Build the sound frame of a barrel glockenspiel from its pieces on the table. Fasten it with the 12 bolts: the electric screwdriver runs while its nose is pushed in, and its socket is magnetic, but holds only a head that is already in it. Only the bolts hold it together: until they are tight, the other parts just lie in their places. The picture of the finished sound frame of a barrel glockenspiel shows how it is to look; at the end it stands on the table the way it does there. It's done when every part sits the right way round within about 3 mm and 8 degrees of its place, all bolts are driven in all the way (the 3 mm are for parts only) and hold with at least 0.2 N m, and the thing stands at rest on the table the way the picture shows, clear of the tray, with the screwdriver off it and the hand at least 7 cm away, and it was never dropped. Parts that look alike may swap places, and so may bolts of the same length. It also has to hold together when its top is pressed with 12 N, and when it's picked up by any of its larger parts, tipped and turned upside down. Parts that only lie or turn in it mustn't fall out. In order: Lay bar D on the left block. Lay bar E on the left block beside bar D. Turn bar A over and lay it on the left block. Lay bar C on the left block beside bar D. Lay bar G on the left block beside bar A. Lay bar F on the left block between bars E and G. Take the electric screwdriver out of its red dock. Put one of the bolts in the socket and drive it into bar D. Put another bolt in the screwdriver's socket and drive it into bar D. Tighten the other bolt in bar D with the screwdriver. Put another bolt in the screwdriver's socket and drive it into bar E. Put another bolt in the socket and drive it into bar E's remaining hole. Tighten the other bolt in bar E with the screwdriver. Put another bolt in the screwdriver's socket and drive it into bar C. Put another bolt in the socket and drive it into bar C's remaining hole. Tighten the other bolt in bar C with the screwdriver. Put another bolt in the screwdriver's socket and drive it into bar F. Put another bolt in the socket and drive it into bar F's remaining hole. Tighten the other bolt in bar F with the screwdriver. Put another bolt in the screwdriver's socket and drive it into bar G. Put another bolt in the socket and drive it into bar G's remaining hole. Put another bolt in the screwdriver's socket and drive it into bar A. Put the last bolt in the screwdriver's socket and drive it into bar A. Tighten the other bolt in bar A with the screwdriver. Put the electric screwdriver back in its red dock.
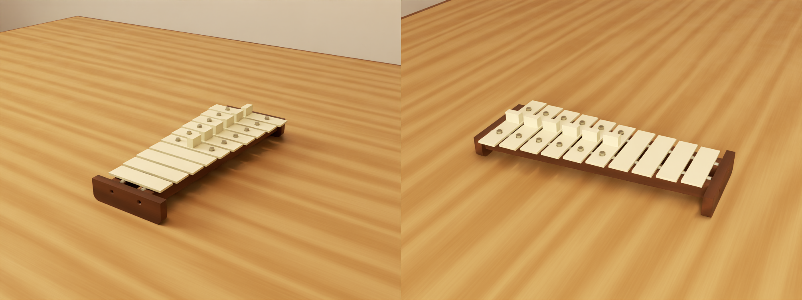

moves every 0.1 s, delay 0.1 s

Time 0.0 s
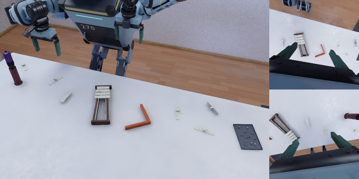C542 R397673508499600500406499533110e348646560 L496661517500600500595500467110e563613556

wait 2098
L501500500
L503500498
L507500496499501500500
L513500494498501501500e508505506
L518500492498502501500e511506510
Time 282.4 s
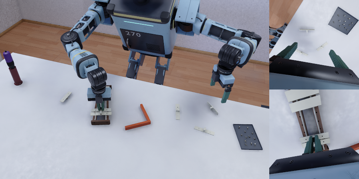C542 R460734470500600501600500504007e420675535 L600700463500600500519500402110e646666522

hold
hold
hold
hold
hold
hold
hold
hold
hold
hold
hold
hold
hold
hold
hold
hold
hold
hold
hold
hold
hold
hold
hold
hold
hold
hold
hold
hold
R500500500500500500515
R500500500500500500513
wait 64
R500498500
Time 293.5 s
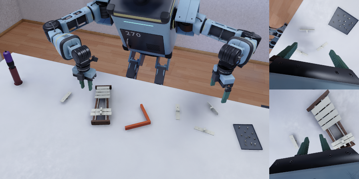C542 R439722497499600500592501462036e392670557 L600700463500600500519501402110e646667522

hold
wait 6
B500499500
B500495500
R500500500 B500488500
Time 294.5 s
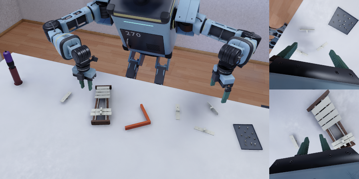C542 R439722497499600500592501462036e391670558 L600700464500600500519501402110e645667522

B500481500
B500475500
B500471500
B500469500
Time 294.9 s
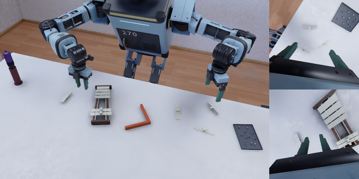C542 R431722500499600500592501462036e381670561 L592700467500600500519501402110e635667526

B500468500
B500469500
B500472500
B500476500
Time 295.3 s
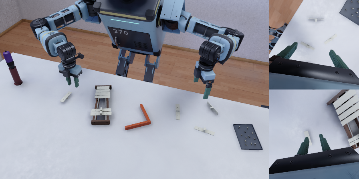C542 R417722505500600500592500462036e368670565 L578700471500600500519500402110e623667530

B500482500
B500489500
hold
hold
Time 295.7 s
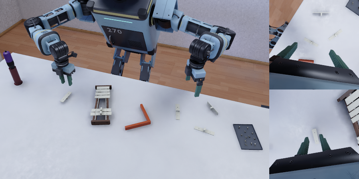C542 R410722507500600500592500462036e363670567 L571700474500600500519500402110e617667532

hold
hold
hold
hold
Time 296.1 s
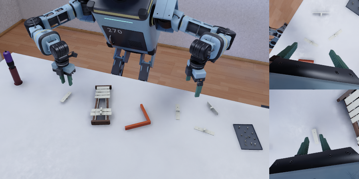C542 R411722507499600500592501462036e363670567 L572700473500600500519500402110e618667532

hold
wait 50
R500501500
R500504500
R500509500
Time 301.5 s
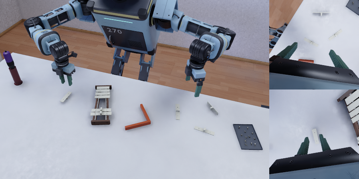C542 R411722507499600500592500462036e363671567 L572700473500600500519500402110e617667532

R500516500
R499521500
R499524500
R499525499
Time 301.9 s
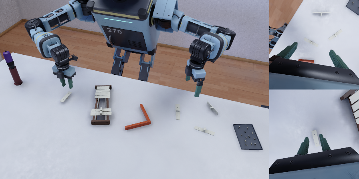C542 R411730507499600500592501462036e364675568 L572700473500600500519500402110e617667532

R500521499
R500516500
R500512500
R499509500
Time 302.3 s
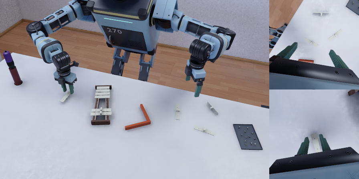C542 R411738507499600500592501462036e365678568 L572700473500600500519500402110e617667532

R499505500
hold
hold
R500500500500500500464
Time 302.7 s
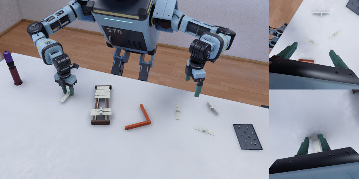C542 R410740507499600500592501462036e365679568 L572700473500600500519500402110e617667532

hold
hold
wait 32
L500500500500500500460
R500496500 L496500502501501502460
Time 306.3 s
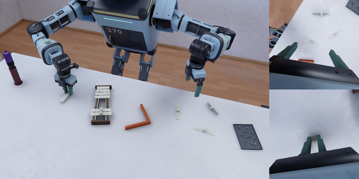C542 R410740507499600500592501462020e365679568 L572700473500600500519500402110e617667532

R501490500 L491500504502502505460
R502481500499500499500 L482500509503503509500
R503475501499500498500 L472500514504504514460
R510473504497500492500 L463500518505506519460
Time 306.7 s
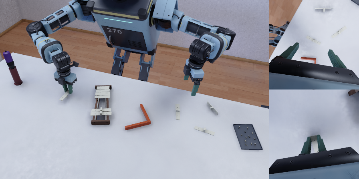C542 R411734507500600499592499462020e364676568 L566700476489599504515506401086e618667532

R520475507495499484500 L456500522506508523460
R528479510493499479500 L453499524506508526460
R532481511491499476500e486506525 L453499524506508526472
R534482513491499474500 L453498523505508527500
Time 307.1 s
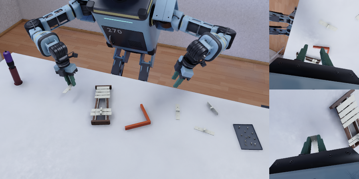C542 R421724510525596491589473464020e358677577 L546700485457589515500516401028e619667535

R534481513491499474500 L453497523504507528500
R534480513490499474500 L454496523504506528500
R534480513490499474500 L455496522503506527500
R533480513490499475500 L455496522502505527500e497512499
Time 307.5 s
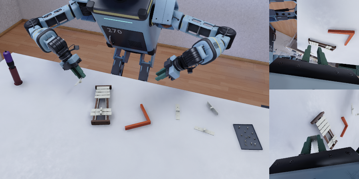C542 R436716516560578479572437471020e354683588 L526698495427564525482518403022e620670536

R532479514490499474500 L454496522502504528500
R531478514490499474500 L455496522502503528500
R531478514490500474500 L457496522501503528500
R529478514490500475500 L459494521501502527500e484543498
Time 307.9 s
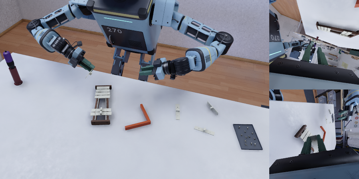C542 R450706523584545471542411484020e354691598 L506697505409529531470510405022e616683535

R527480513490500477500 L460495520501501525500
R523483511492500480500 L463497517500500517500e474548501
R519486509494500483500 L464499514
R513490506495500488500 L465500513
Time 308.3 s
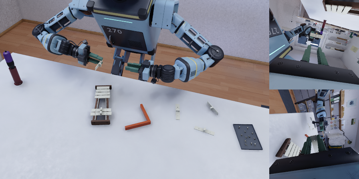C542 R461698528594512467511401496020e359703604 L488695512405500532468500405022e605701534

R508493504496500492500 L465500512
R504496502 L468500511
L473500510500500500500
L479500508e485503489
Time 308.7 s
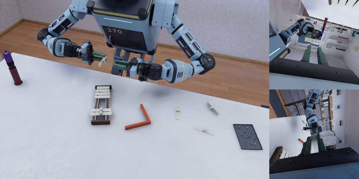C542 R464695529594501467501400500020e362707605 L474695517405500533467500405022e595707528

L486500505
L493500502
L498500501
hold
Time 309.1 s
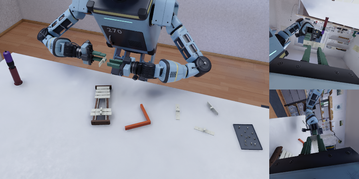C542 R464695530595501467501400500020e362707605 L468695519405500533467500405022e592707525

hold
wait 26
L498500501
L494500502
L490500504
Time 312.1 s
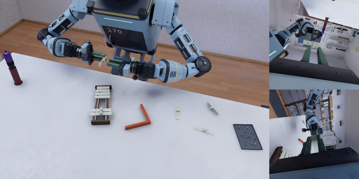C542 R464695530595501467501400500020e362707605 L468695520405500533467500405022e592707525

L487500505
L487500505
L490500504
L493500502
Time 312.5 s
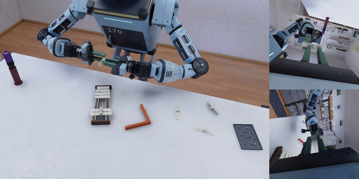C542 R464695530595501467501400500020e362707605 L462695522405500533467500405022e587708523

hold
hold
L500500500500500500478
hold
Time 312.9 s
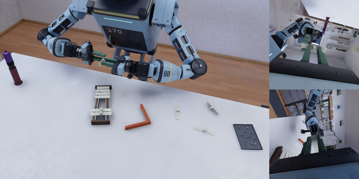C542 R464695529595501467501400500020e362707605 L461695522405500533467500405022e587709522

hold
hold
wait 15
R500500500500500499520
hold
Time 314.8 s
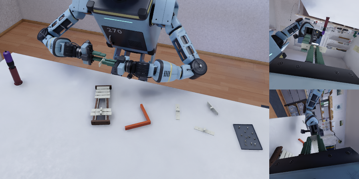C542 R464695529594501467501400500020e362708605 L461695522406500533467500406007e587709522

R500500500500500500500
hold
hold
R497500502
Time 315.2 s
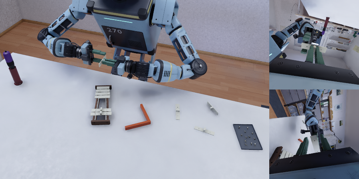C542 R464695529594500467500400500040e362708605 L461695522405500533467500405007e587709522

R492500504
R484500506
R477501508
R472500510
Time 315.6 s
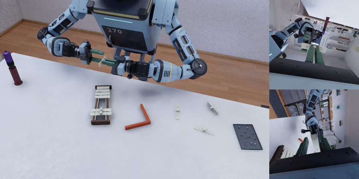C542 R459695531594500467500400500040e360706612 L461695522405500533467500405007e587709522

R470500511
R473501510
R478501508
R485500505
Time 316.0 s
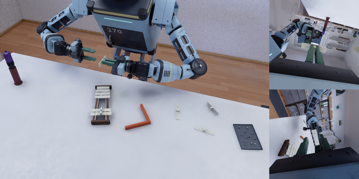C542 R446695536594501467500400500040e357702622 L461695522405500533467500405007e587709522

R491500503
R496500501
hold
hold
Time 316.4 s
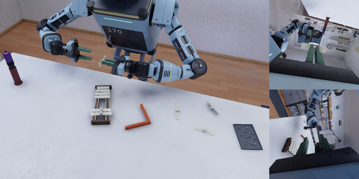C542 R443695537595500467500400500040e357701624 L461695522405500533467500405007e587709522

R500500500
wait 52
R500499500
R498495500501500503500 L500502499502500497500
R496490501502500506500 L499504497504500493500
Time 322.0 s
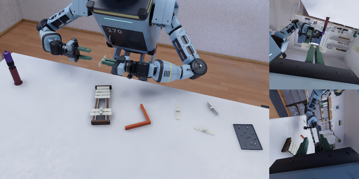C542 R443694537595502467502400499040e356700623 L461695522406501533467502406007e587708522

R492482501504500511500 L499506494506499488500
R488475501506500516500 L498509491509499484500
R481470502508500521500 L498511488513497479500e498466476
R474471502509500524500 L498513487515495475500
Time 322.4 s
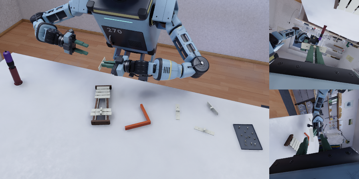C542 R437684537591527468525404491040e348683620 L460699518407519532472523407007e587697513

R467477503509500525500 L498513486515493474500
R461484503509500525500 L498514486515492474500
R455492504509500524500 L498514486514490474500
R450498504509499525500 L498513485513489474500
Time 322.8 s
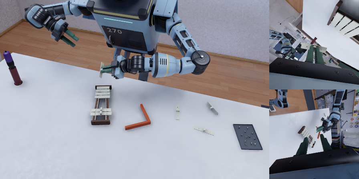C542 R420677539573563474559422479040e346671616 L459705512416547529498550413007e582684505

R448506505509499525500 L498513485512487475500e481474485
R449512505509500525500 L499513485512485475500
R454519505510500525500 L500512486510484476500
R459527504510499525500 L500512486509483476500
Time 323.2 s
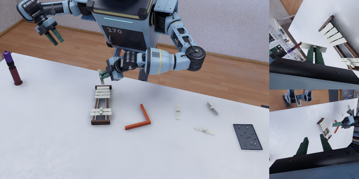C542 R397681541544588484583453470040e346667612 L459711506433571523537558427007e573673498

R466533504509499524500 L499512485508481477500
R472537504508499523500 L500512485507480477500
R480536503507499520500 L500511485505480478500
R486531502506499516500 L500511485503479478500e469482494
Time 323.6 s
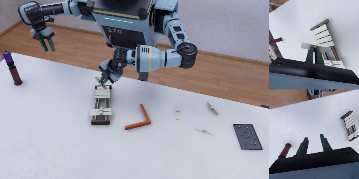C542 R384696542512599496594487467040e346669609 L459716499456588515574546450007e560666495

R490522501504500511500e501503494 L501511485502478479500
R494513501503500507500 L501510485501477480500
R497505500 L501509486499477480500
R500502500500500501500 L500509486497478481500
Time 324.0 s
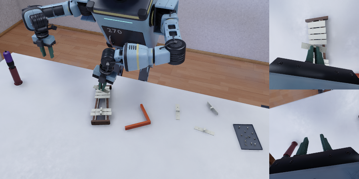C542 R381702542500600500594500467040e346670607 L459721492482598506596519481007e546660493

L500511488497481485500
L500513491497486489500e478496503
L501517495498492493500
L500519498499496497500
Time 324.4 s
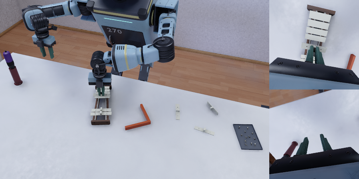C542 R381702542499600500594500467040e346670607 L460727488500600501600500502007e536659494

L500518500
L500511500
hold
hold
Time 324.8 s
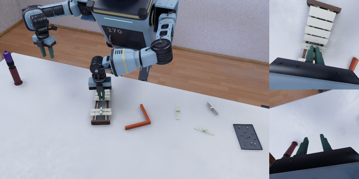C542 R381702542500600500594500467040e346670607 L460732488500600500600500504007e535662494

L500500500
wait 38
L500502500
L499503501499500500500
L499504502
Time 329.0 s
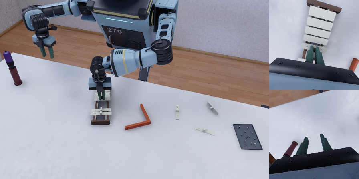C542 R381702542500600500594500467040e346670607 L460733488500600500600500504007e535663494

L500503501
L500502500
hold
hold
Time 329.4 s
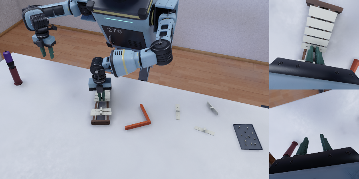C542 R381702542500600500594500467040e346670607 L459734489500600499600500504007e534663494

hold
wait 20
L500500500500500500514
L500500500500500500513
hold
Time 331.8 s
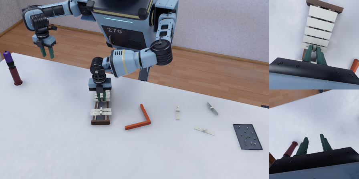C542 R381702542500600500594500467040e346670607 L459734489500600499600500504020e534663494

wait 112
L500496500
L500490500500500500505
L503482499500499500500
L507476499500498500500
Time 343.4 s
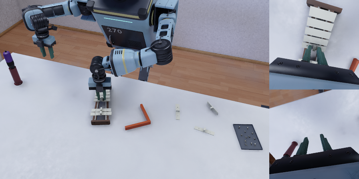C542 R381702542500600500594500467040e346670607 L460731489500600499600500504025e535661494

L519480497500493501497e520486497
L533490495500486500500
L545498493501481500500
L550502492501480500500
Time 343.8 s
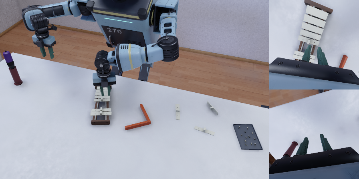C542 R381702542500600500594500467040e346670607 L470724487500600499598500519022e549657493

L551504492500480500500e549498504
L550503493500479500500
L550503492500479500500
L551504492501479500500
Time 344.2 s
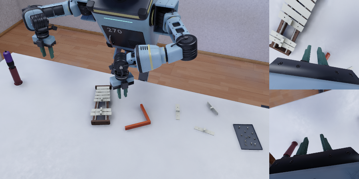C542 R381702542500600500594500467040e346670607 L493725484499600499587501549022e571657497

L550503492501480500500e544499515
L550502492500479499500
L550502493500479499500
L549502492500480500500
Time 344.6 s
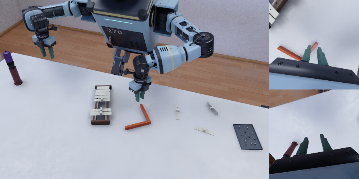C542 R381702542500600500594500467040e346671607 L515727481500600500567501574022e590658505

L550504492501480500500e536501525
Re500498501 L550504492501479500500
L551504492500479500500e532500526
Re500504498 L551505493500480499500
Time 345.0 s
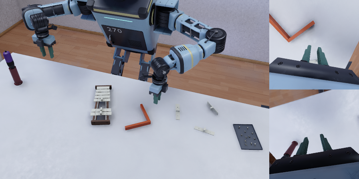C542 R381703542500600500594500467040e346671607 L538729478499600501540500592022e605659517

L545500492499481500500
L541505493500483500500
L529512496501488499500
L514516497500494499500
